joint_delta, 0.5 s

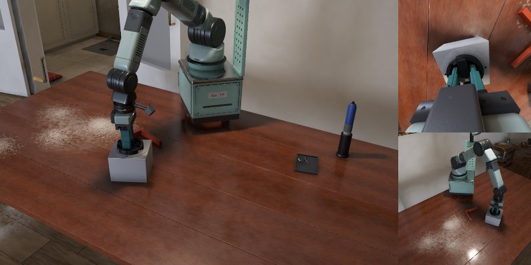R joints -42 48 2 99 -3 33 64, 363 319 118, 0 -1 -100, -31 -95 1, 28. Camera 419 1519 820, -21 -85 -49, -97 24 1

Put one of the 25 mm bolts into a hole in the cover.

R489461502505488540487500
